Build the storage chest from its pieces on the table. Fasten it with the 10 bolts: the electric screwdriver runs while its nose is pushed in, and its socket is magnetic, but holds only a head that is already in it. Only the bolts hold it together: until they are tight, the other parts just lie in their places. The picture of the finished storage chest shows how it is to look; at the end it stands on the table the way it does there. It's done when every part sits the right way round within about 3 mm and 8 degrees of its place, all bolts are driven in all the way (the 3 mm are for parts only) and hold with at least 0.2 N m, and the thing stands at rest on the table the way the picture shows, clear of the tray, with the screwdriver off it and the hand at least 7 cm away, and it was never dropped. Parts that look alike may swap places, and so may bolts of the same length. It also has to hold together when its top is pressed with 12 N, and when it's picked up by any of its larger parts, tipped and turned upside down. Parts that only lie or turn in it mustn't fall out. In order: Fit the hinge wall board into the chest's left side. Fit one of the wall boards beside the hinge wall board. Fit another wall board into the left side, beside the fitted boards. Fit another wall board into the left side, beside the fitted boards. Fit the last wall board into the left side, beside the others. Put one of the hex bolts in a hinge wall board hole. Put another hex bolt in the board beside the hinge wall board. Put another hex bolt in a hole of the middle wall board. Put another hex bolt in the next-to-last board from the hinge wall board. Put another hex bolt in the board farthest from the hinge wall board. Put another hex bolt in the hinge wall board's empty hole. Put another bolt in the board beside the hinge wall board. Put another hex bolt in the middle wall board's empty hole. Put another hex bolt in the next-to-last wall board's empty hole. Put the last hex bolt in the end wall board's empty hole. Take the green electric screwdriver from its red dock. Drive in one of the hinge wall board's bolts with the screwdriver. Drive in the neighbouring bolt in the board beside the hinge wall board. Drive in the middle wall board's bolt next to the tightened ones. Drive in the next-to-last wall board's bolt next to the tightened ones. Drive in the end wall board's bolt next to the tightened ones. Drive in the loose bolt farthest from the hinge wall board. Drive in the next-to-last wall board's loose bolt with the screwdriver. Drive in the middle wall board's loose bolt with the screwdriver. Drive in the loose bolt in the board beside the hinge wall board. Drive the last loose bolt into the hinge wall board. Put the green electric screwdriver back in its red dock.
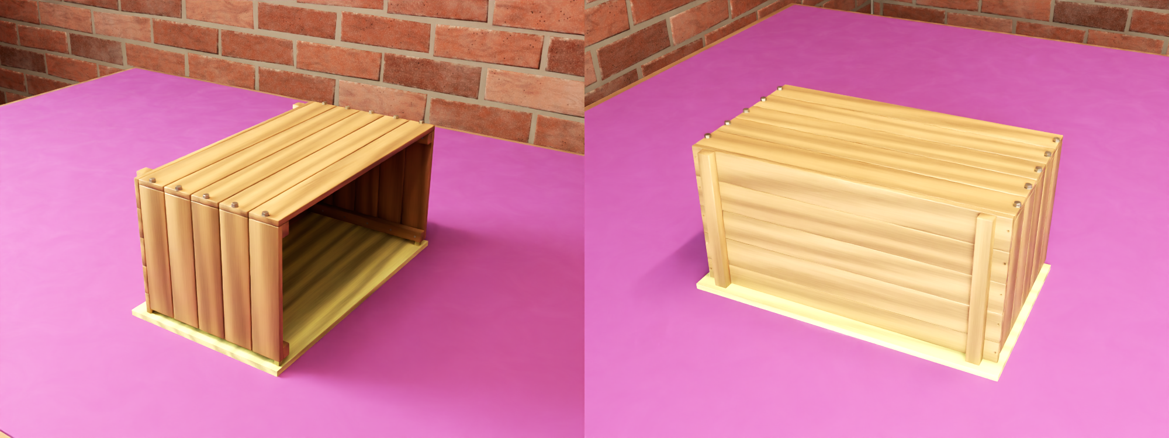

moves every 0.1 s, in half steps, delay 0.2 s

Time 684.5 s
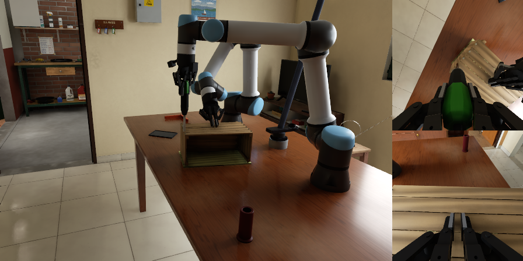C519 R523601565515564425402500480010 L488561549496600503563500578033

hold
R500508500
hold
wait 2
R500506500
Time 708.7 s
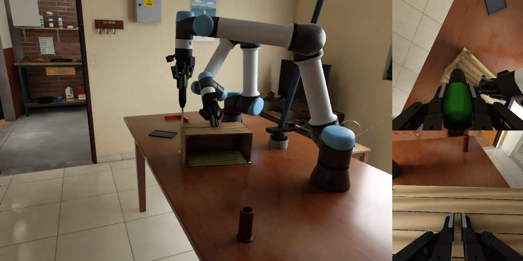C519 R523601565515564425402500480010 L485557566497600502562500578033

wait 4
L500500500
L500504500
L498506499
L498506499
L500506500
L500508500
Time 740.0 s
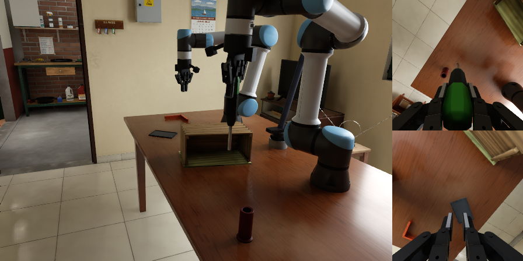C519 R485572633501600500439500421016 L528547446497600502551500586033

L520564430500498500500
L519562435500496500500
L520560440
L518552452497498500500
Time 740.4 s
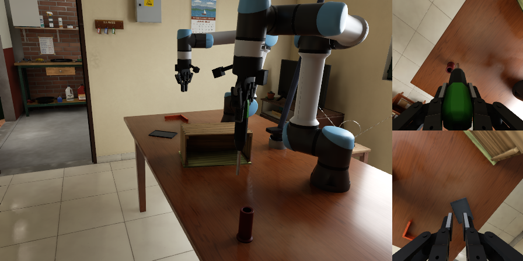C519 R485572633501600500439500421016 L533559433497600503550499587033

L513542464
L508528475
L505516488
hold
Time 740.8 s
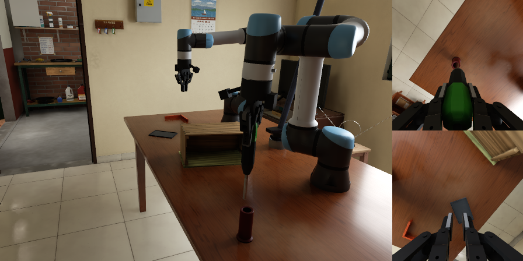C519 R485572633501600500439500421016 L536571422496600502549500587033

L501500498500498500500
hold
hold
hold
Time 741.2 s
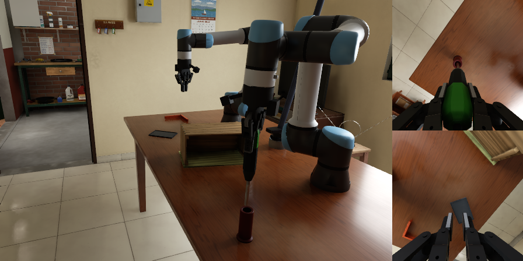C519 R485572633501600500439501421016 L537572422496600502548500588033

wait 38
L500498500
L500504500
L501512498
L505524497
L505536497
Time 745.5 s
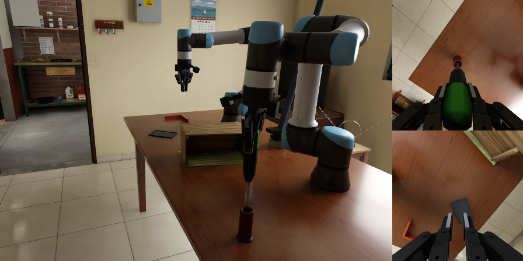C519 R485572633501600500439501421016 L537574421496600502548500588033

L503546497
L500550500
L502550501
L502546501
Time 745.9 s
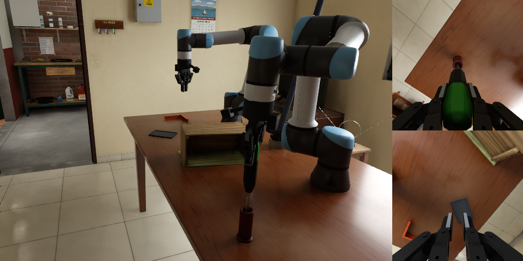C519 R485572633501600500439500421016 L537585421496600502548500588033

L500540500
L500534500
L500528500
L500522500
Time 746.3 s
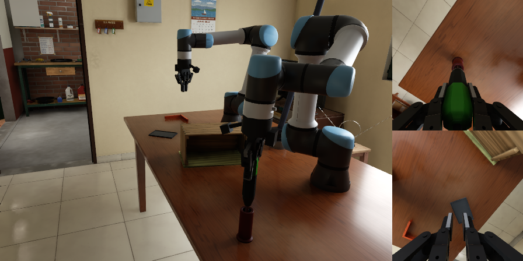C519 R485572633501600500439500421016 L537594421496600502548500588033

L500514500
L500510500
L500504500
L500502500
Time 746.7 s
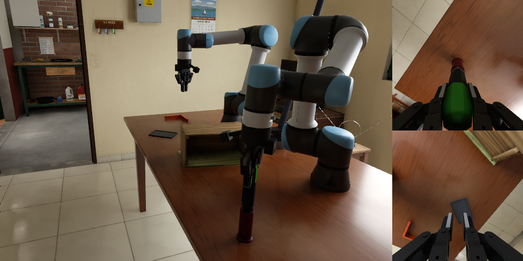C519 R485572633501600500439501421016 L537598421496600502548500588033

L500502500
hold
hold
hold
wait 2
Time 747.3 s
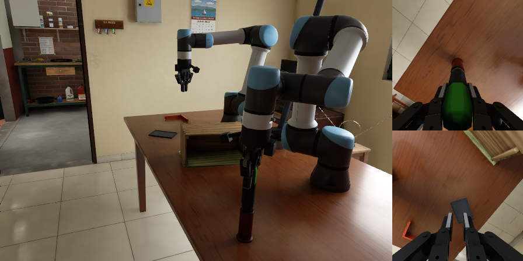C519 R485572633501600500439501421016 L537598421496600502548500588033

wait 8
L500504500500500500529
hold
hold
hold
hold
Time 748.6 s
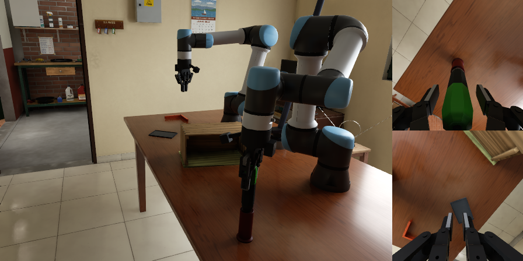C519 R485572633501600500439501421016 L537598421496600502548500588062

L500500500
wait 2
L500498500
L500494500
L500490500
L500474500
L498454499
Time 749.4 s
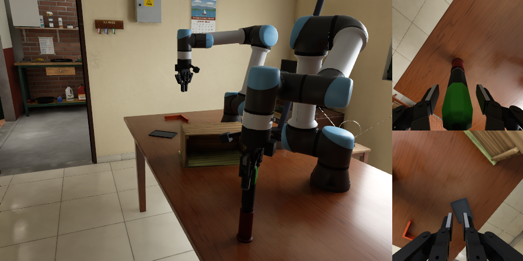C519 R485572633501600500439501421016 L537598421496600502548500588062

L498434499
L500426500
L501424498
L501426498
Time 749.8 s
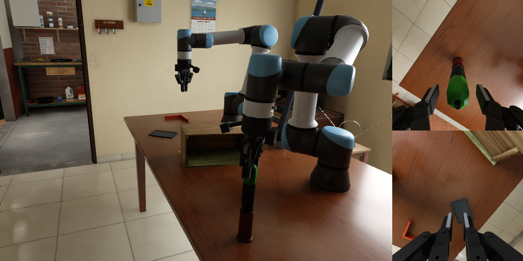C519 R485572633501600500439501421016 L537586421496600502548500588062

L501442498
L500462500
L500480500
hold
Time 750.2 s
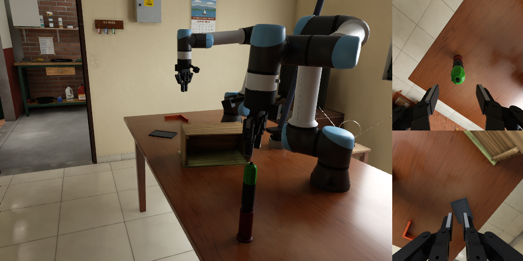C519 R485572633501600500439501421016 L538572421496600502548500588062

hold
hold
hold
hold
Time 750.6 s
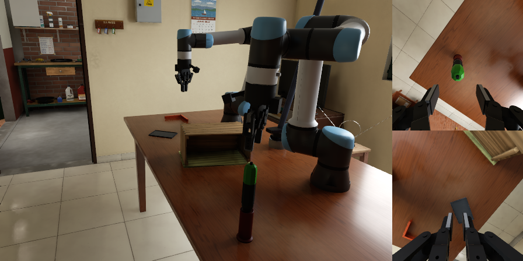C519 R485572633501600500439501421016 L538571421496600502548500588062

hold
hold
hold
hold
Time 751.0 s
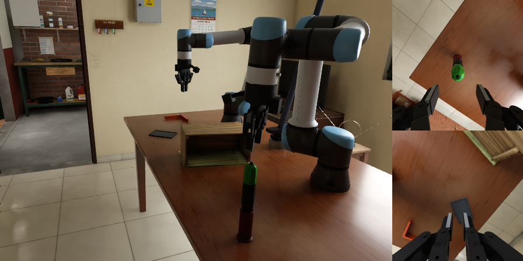C519 R485572633501600500439501421016 L538571421496600502548500588062

hold
hold
hold
hold
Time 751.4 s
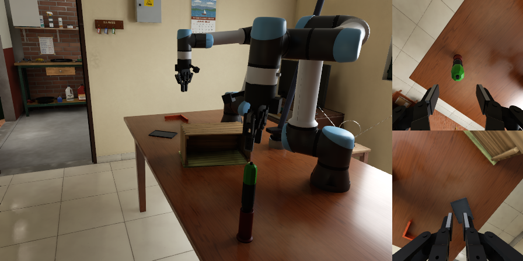C519 R485572633501600500439501421016 L538571421496600502548500588062

done
